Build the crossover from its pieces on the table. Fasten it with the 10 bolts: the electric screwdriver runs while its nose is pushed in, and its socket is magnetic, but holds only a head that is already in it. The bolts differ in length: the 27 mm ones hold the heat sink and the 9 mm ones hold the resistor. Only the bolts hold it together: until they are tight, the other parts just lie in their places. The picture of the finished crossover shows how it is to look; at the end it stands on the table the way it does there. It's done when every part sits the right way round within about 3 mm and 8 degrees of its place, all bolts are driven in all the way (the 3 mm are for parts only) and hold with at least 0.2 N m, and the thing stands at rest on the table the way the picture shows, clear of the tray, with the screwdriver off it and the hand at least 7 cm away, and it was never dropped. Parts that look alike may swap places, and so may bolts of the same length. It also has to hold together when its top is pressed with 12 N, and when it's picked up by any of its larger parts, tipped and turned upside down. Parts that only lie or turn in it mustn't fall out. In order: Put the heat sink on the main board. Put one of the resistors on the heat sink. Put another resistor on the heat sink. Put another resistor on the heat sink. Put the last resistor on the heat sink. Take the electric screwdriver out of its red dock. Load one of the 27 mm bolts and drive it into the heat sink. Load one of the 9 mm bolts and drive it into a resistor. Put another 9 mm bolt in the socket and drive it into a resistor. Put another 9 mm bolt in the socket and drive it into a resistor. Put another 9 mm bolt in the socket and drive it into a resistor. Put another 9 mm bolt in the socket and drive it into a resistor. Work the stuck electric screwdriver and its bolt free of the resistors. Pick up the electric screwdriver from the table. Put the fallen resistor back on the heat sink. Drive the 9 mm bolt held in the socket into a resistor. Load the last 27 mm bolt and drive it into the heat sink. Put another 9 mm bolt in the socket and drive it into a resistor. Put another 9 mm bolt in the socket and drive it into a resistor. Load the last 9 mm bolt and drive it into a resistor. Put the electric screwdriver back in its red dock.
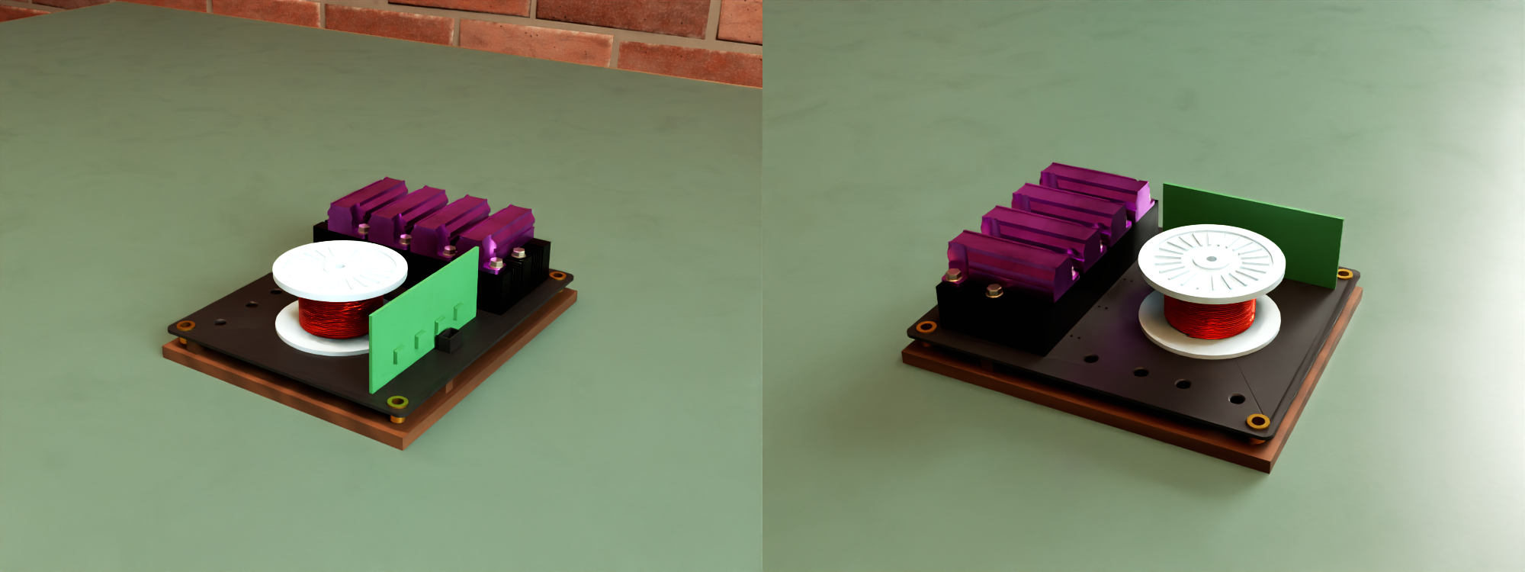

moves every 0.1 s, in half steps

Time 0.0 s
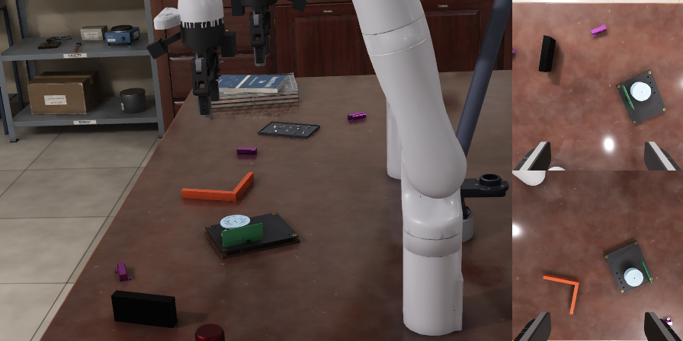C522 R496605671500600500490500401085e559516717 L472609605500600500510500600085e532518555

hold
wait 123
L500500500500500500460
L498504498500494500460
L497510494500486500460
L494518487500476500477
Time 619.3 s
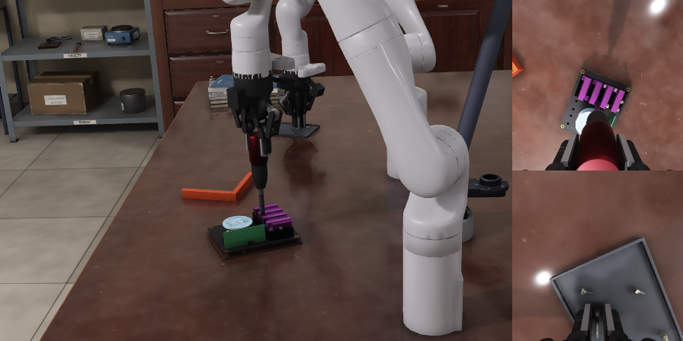C522 R517687812500600500425500434011e560545791 L491642643501600502563501423038e518526577

hold
hold
hold
hold
hold
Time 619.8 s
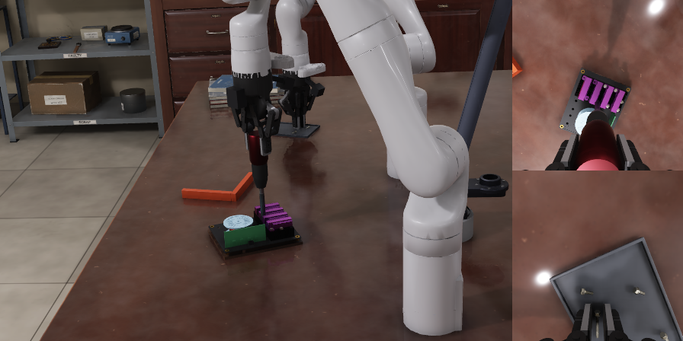C522 R517687812500600500425500434011e560545791 L491642644502600502563500423038e517526578

hold
hold
hold
hold
hold
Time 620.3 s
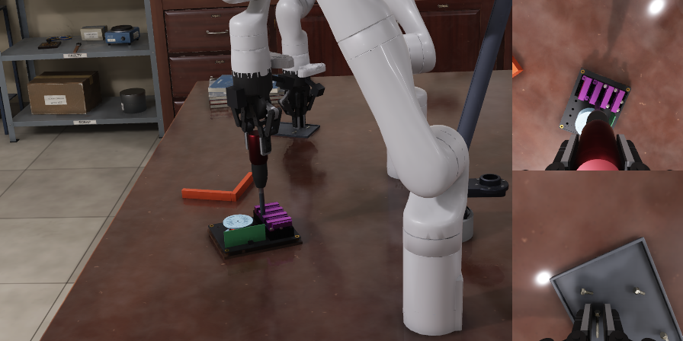C522 R517687812500600500425500434011e560545791 L491642644502600502563501423038e518526578

hold
hold
hold
hold
hold
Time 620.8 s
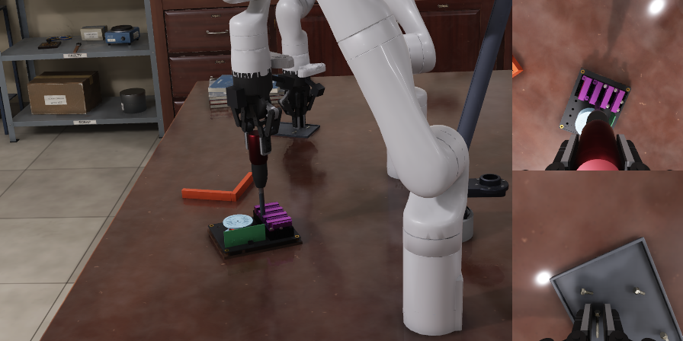C522 R517687812500600500425500434011e560545791 L491642644501600502563501423038e518526578

hold
hold
hold
hold
L500498500
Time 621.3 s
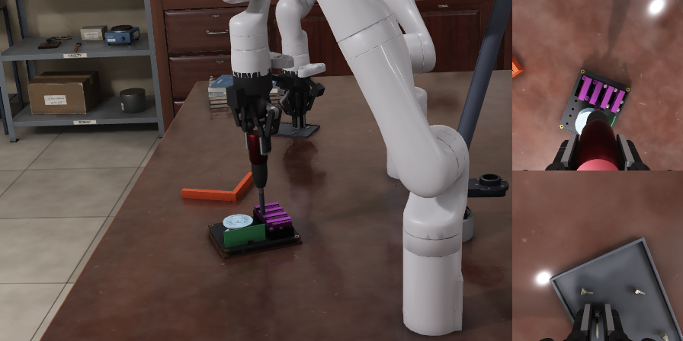C522 R517687812500600500425500434011e560545791 L491642644502600502563501423038e518526578

L500504500
L500510498
L500512498
L500514498
hold
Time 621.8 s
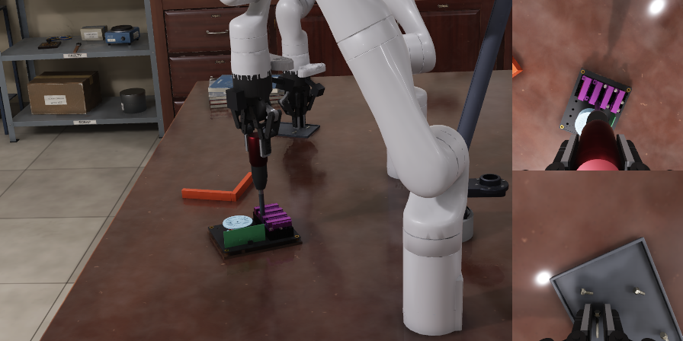C522 R517687812500600500425500434011e560545791 L491643644502600502563501423038e517526578

hold
L502510498
hold
L502512498e507498509
L500516498
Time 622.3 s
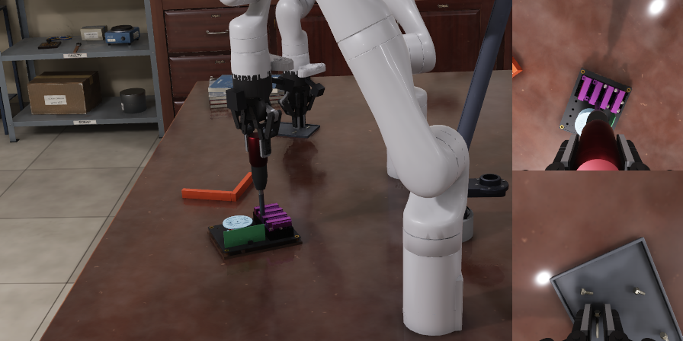C522 R517687812500600500425500434011e560545791 L491643644501600502563501423038e518526579

R502502500500500500495 L499516496
L497516494
L499518496
R500498500 L499520496
hold
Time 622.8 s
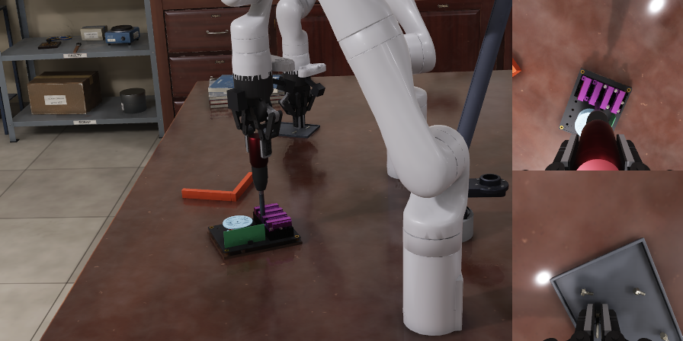C522 R518687812500600500425500434006e561545791 L491643644501600501563500422038e518526580

R493502497500500500497 L499522496
R491500495
R489500494
R491500493
R493500497
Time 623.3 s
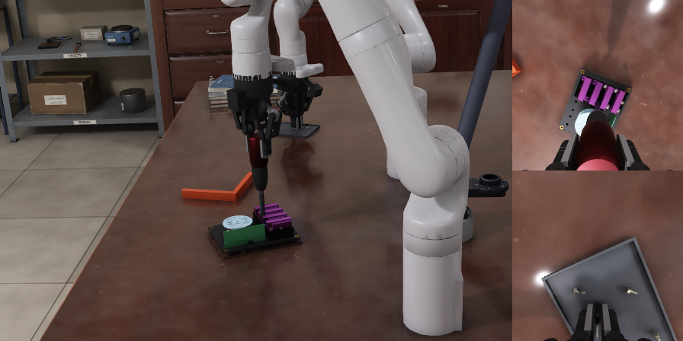C522 R516687811500600500425500434006e559545791 L491643644501600501563500422038e518526580

R498500498500500500505
hold
hold
hold
R498500502 L499522494
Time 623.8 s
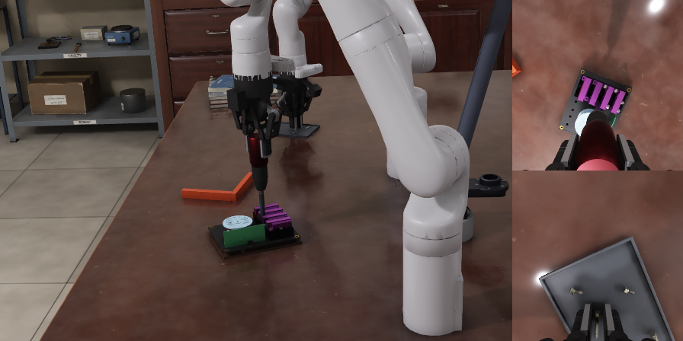C522 R515687810500600500425500434011e559545791 L491643644501600501563500422038e518526580

R495498507
R490498512
R488498512
R488498512
hold
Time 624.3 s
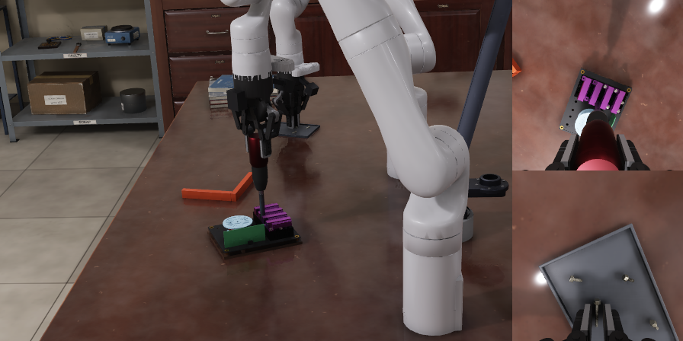C522 R513687813500600500425500434011e558546792 L491643644501600502563500422038e518526580

R498502502500500500503
R500506498500500500503
R500506500500500500503
R500504500500500500497
hold
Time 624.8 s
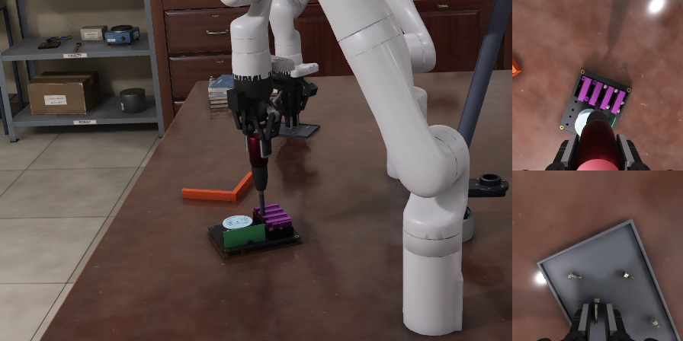C522 R513687813500600500425500434014e558547792 L491643644501600502563500422038e518526580

hold
hold
R502498500500500500497
hold
R500504500
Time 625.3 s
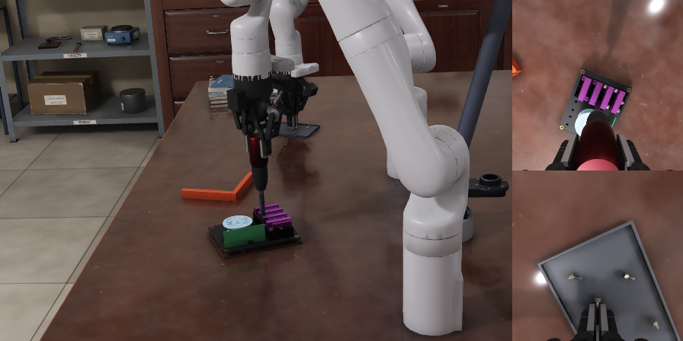C522 R513687813500600500425500434002e558546792 L491643644501600502563500422038e518526580

hold
R500498500
hold
R500498500500500500506
R500500500
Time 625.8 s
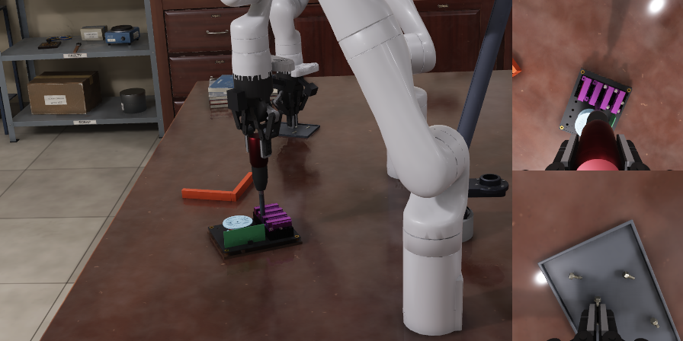C522 R513687813500600500425500434002e558546792 L491643644501600502563501422038e518526580

hold
R500500500500500500497
hold
hold
R500500500500500500504
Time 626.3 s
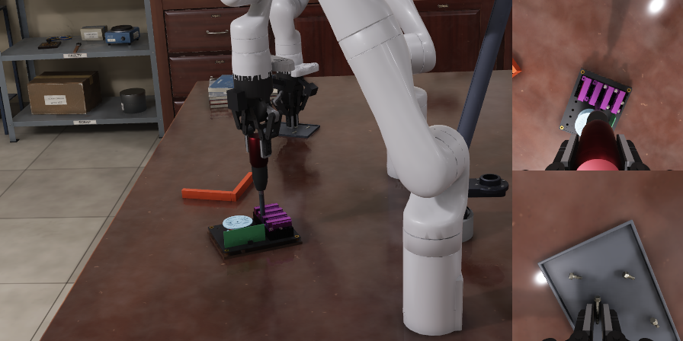C522 R513687813500600500425500434008e558546792 L491643644501600502563501422038e518526580

hold
hold
R502492500
R502482500500500500497
R500466502
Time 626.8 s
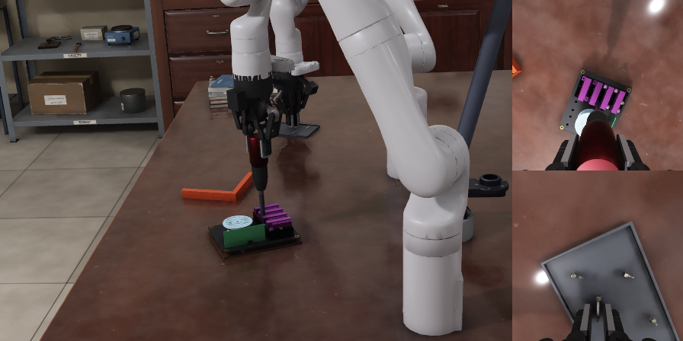C522 R513686813500600500425500434012e559545791 L491643644501600502563501422038e518526580

R500458500
R500466502
R502488500
hold
hold
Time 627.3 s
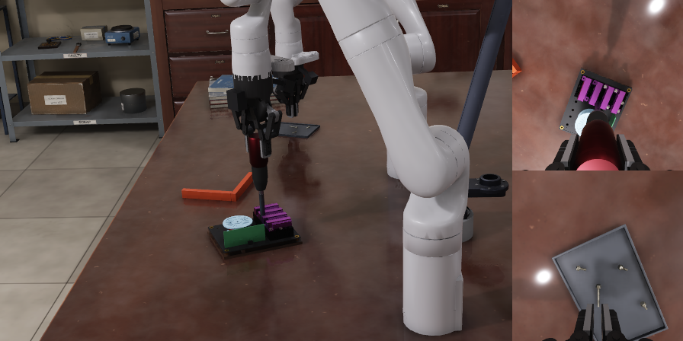C522 R513679813500600500425500434007e561542788 L491643644501600502563501422038e518526580

hold
hold
hold
hold
hold
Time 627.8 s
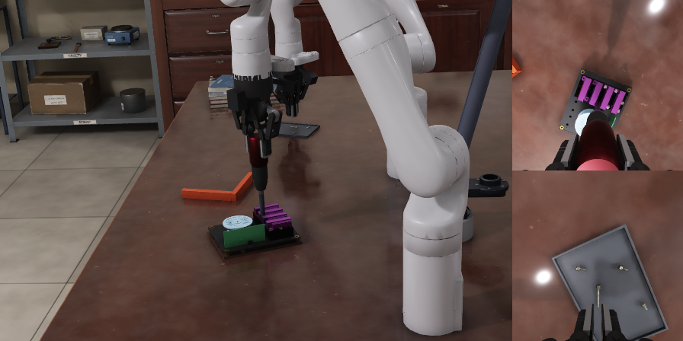C522 R513679813500600500425500434007e561542788 L491643644501600502563501422038e518526580

hold
hold
hold
hold
hold
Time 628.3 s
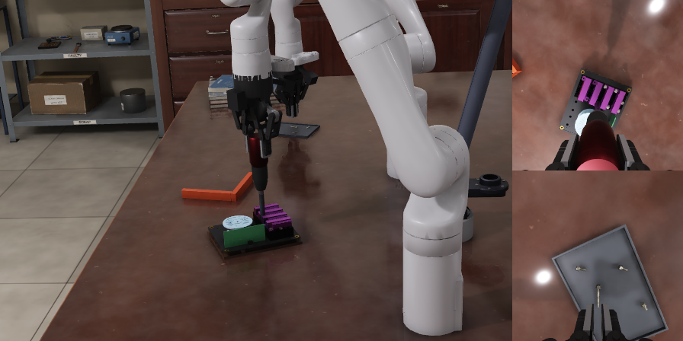C522 R513679813500600500425500434007e561542788 L491643644501600502563501422038e518526580

hold
hold
hold
hold
hold
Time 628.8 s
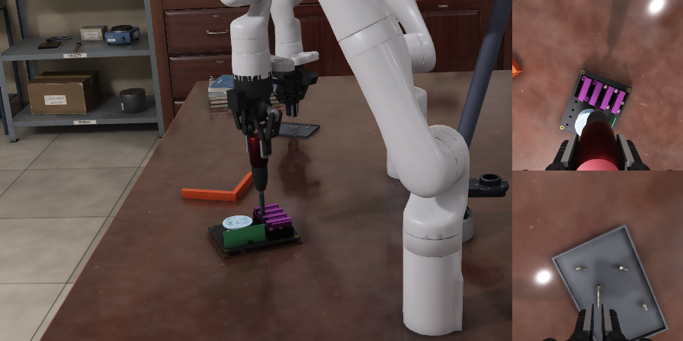C522 R513679813500600500425500434007e561542788 L491643644501600502563501422038e518526580

hold
hold
hold
hold
hold
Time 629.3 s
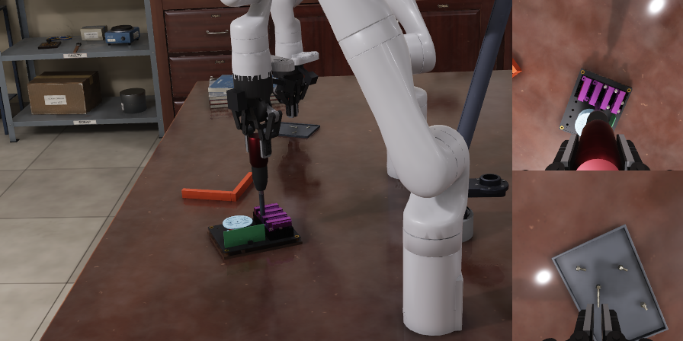C522 R513679813500600500425500434007e561542788 L491643644501600502563501422038e518526579

hold
hold
hold
hold
hold
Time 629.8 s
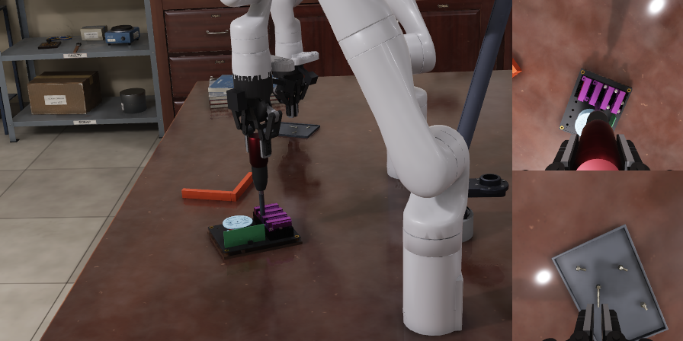C522 R513679813500600500425500434007e561542788 L491643644501600502563501422038e518526580

hold
hold
R500508500
R500520498
R499532496
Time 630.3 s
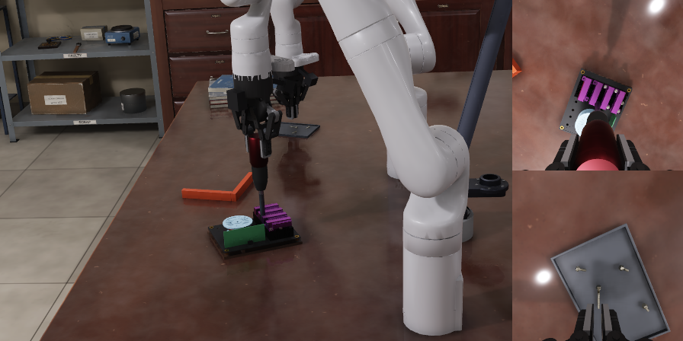C522 R513681813500600500425500434007e561543789 L491643644501600502563501422038e518526580

R498534500
R500530502
R500520502
R500512498
hold
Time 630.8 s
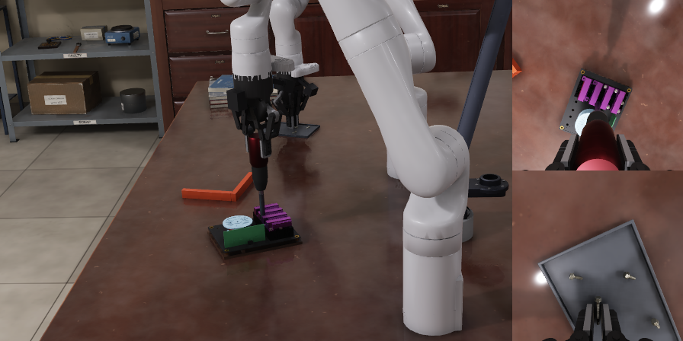C522 R513687813500600500425500434007e558547792 L491643644501600502563501422038e518526579

hold
hold
hold
hold
hold
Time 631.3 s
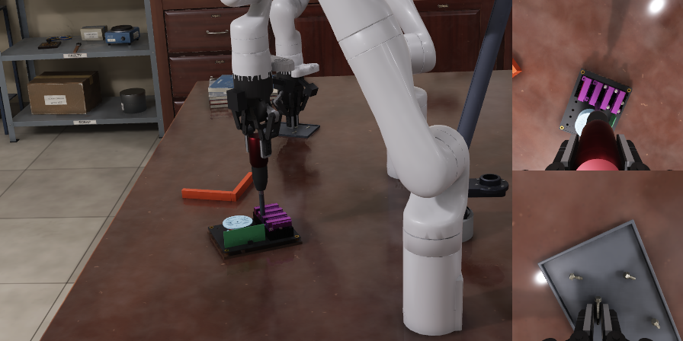C522 R513687813500600500425500434007e558547792 L491643644501600502563501422038e518526579

hold
hold
hold
hold
hold
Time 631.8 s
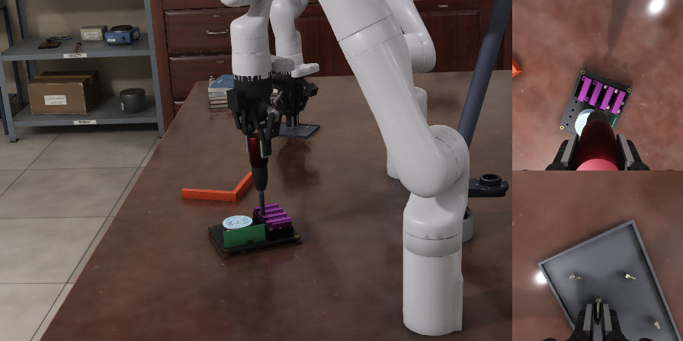C522 R513687813500600500425500434007e558547792 L491643644501600502563501422038e518526579

hold
hold
hold
R502504498500502498495
hold
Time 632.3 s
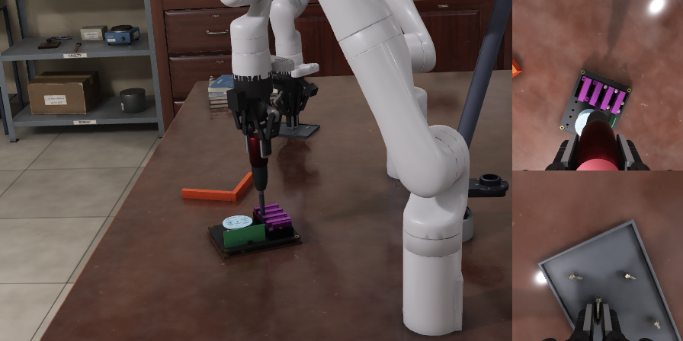C522 R513687813500600500424500435007e558546792 L491643644501600502563501422038e518526579

hold
R502504502500500500494
R502498502
hold
R502504502
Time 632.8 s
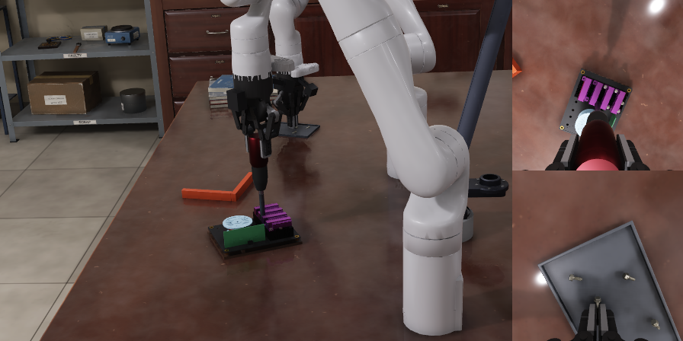C522 R513687813500600500424500435002e558546792 L491643644501600502563501422038e518526579

R500504500
R500498500
R500488500
R500476500
R500470500
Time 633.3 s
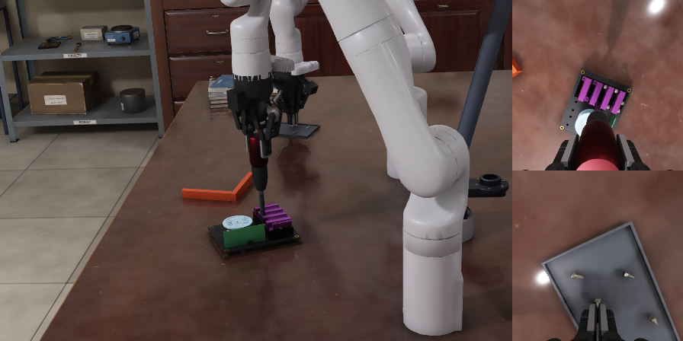C522 R513685813500600500424500435002e559545791 L491643644501600502563501422038e518526579

R500476500
hold
R500496500
hold
R500500500
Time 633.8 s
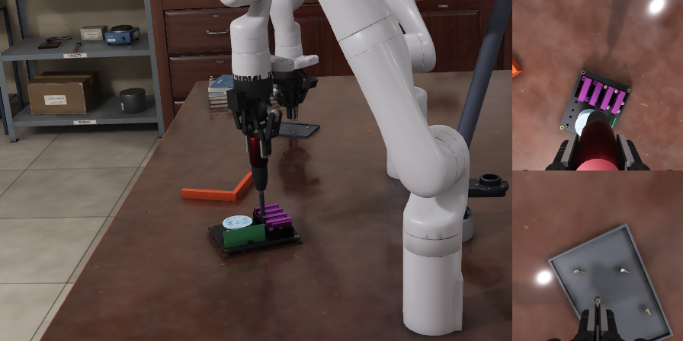C522 R513682813500600500424500435002e560543789 L491643644501600502563501422038e518526579

hold
hold
hold
hold
hold
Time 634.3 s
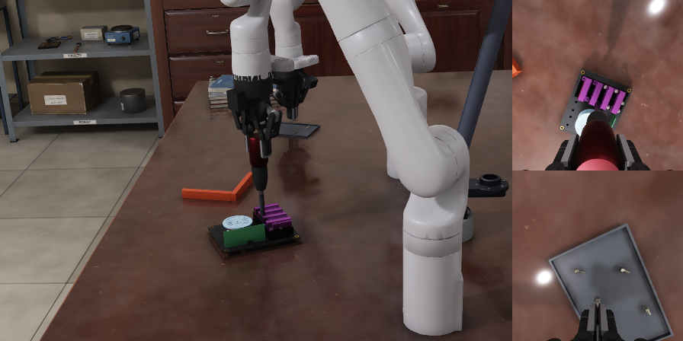C522 R513682813500600500424500435002e560544789 L491643644501600502563501422038e518526579

hold
hold
hold
hold
hold
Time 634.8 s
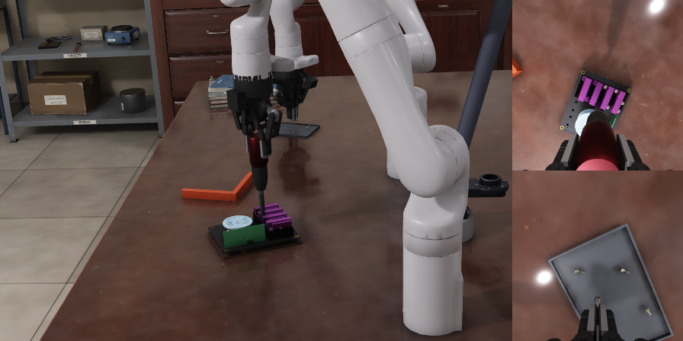C522 R513682813500600500424500435002e560544789 L491643644501600502563501422038e518526579

hold
hold
L499520494
hold
hold
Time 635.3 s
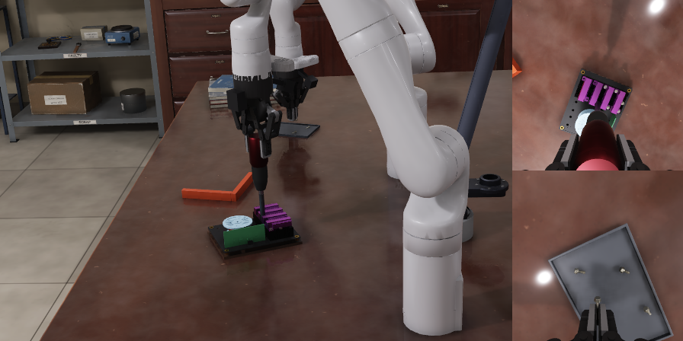C522 R513682813500600500424500435002e560544789 L491643644501600502563501422038e518526579

hold
hold
hold
hold
hold
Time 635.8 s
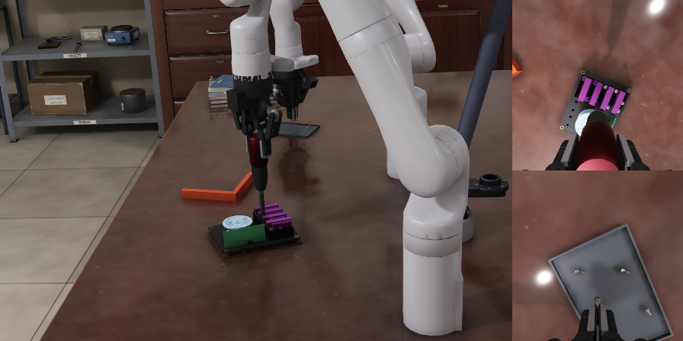C522 R513682813500600500424500435002e560544789 L491643644501600502563501422038e518526579

hold
hold
hold
hold
R499500496
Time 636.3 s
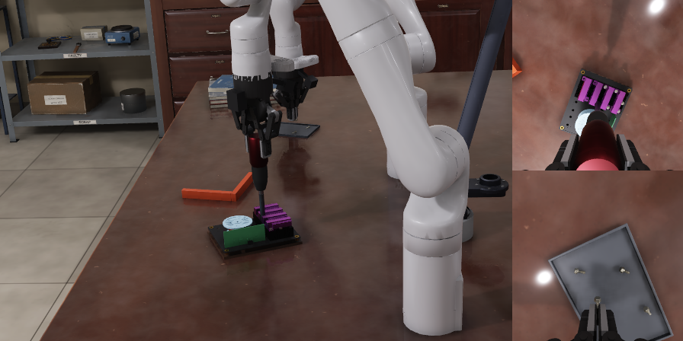C522 R513682813500600500424500435002e560544789 L491643644501600502563501422038e518526579

R496500484498500498500
R491498467497502496500
R484496448497504492500 L499522494
R481494428495504491500
R479494412492504489500
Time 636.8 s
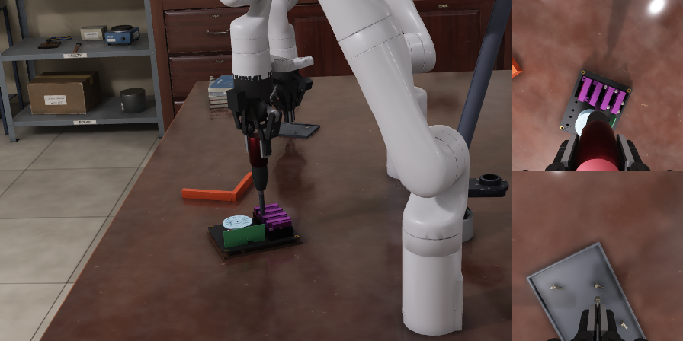C522 R510681803504600497423502437002e555542786 L491643644501600502563501422038e518526579

R479494402492504487500
R478496398492506487500
R480496398492506487500
R479496402492506487500
R477494402492506487500
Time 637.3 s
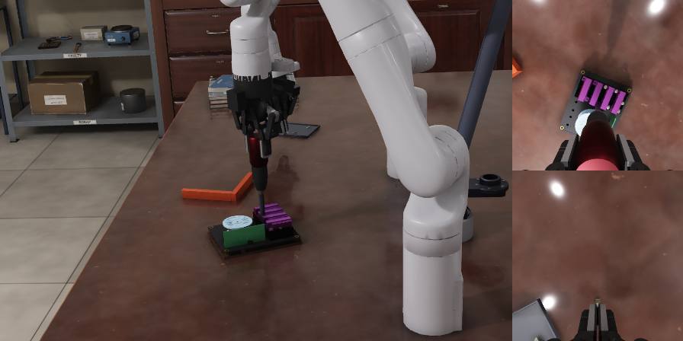C522 R505680779514599491420506440002e542540778 L491643644501600502563501422038e518526579

R477494400492504487500
R476492398492504487500
R476492398492506487500
R478492398492506487500
R478494398492506487500
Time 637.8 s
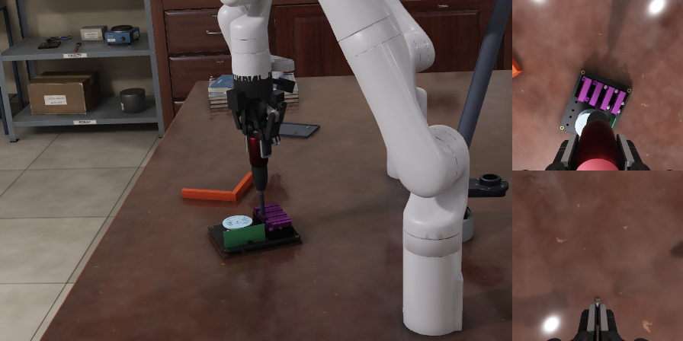C522 R499677751526595483418512444002e529542771 L491643644501600502563501422038e518526579

R476494398494504487500
R476496398494504487500e442518462
R474496399494506487500
R475496401492506487500
R475494403492506487500
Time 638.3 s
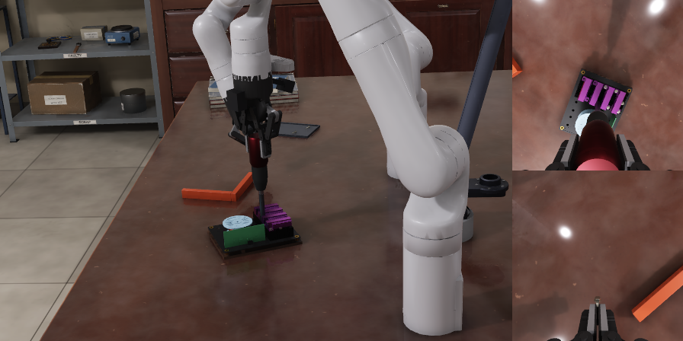C522 R492676724536590477418519447002e514547761 L491643644501600502563501422038e518526579

R477494402494504487500
R479492402494504487500
R479490402494504485500
R479490402494506485500
R477492400494506487500
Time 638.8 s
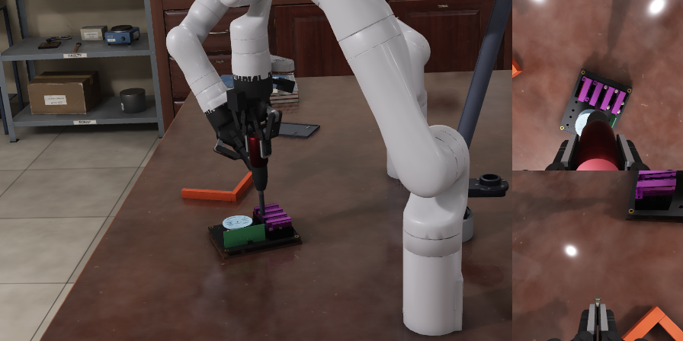C522 R487674699546584471418527449002e501554751 L491643644501600502563501422038e518526579

R477494400494506487500
R476494398494504487500
R476494398494504487500
R476494398494504487500
R475496401494506485500
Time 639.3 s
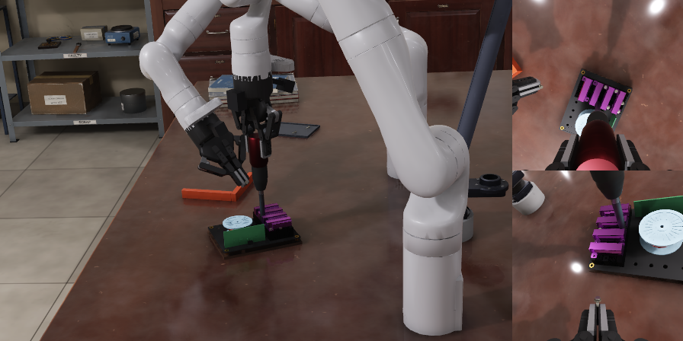C522 R480672672554576465420535451002e488565738 L491643644501600502563501422038e518526579

R476496398494506485500
R481496404496504486500
R488500411496502488500
R497508428497502490500
R502516447497504494500
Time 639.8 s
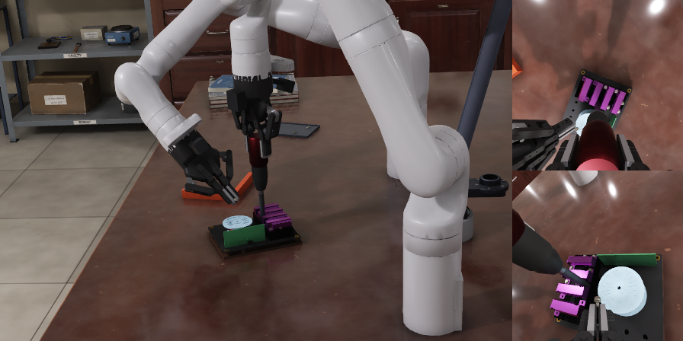C522 R476672649562568461423542452002e480578723 L491643644501600502563501422038e518526579

R509520466
R509518482
R509516493
R504510499
R500506502
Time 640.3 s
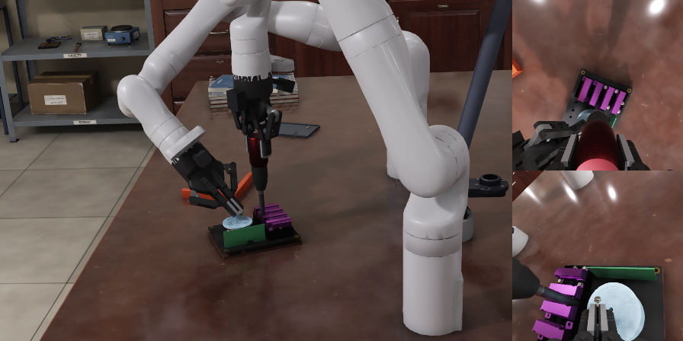C522 R478675644562567460423543453002e479581721 L491643644501600502563501423038e518526579

hold
hold
R498504502500500500500
hold
hold
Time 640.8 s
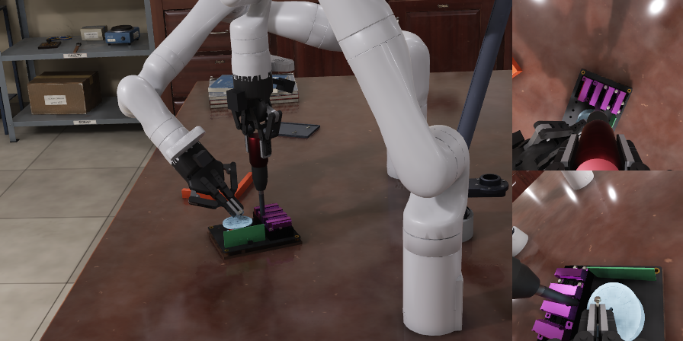C522 R478675644562567459423543452002e479581721 L491643644501600502563501422038e518526579

hold
hold
hold
hold
hold
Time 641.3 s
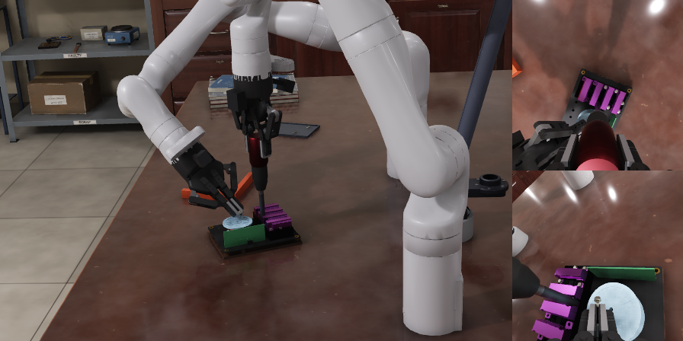C522 R478675644562567459423543452002e479581721 L491643644501600502563501422038e518526579

hold
hold
hold
hold
hold
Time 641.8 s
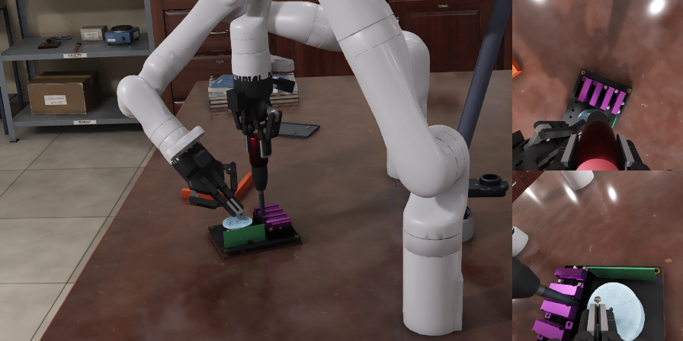C522 R478675644562567459423543452002e479581721 L491643644501600502563501422038e518526579

hold
hold
hold
hold
hold
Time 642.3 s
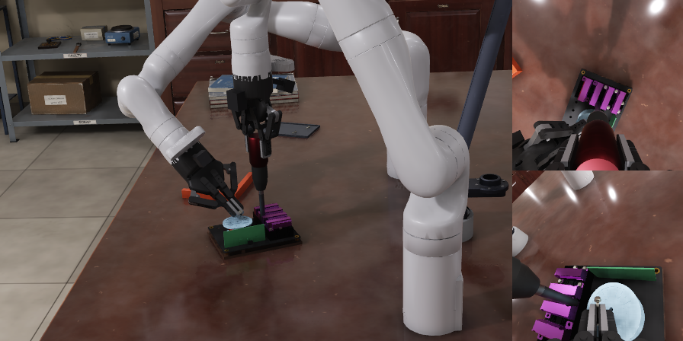C522 R478675644562567459423543452002e479581721 L491643644501600502563501422038e518526579

hold
hold
hold
hold
hold
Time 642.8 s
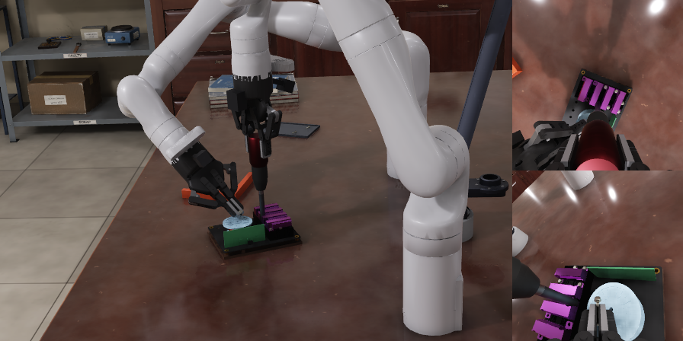C522 R478675644562567459423543452002e479581721 L491643644501600502563501422038e518526579

hold
hold
hold
hold
hold
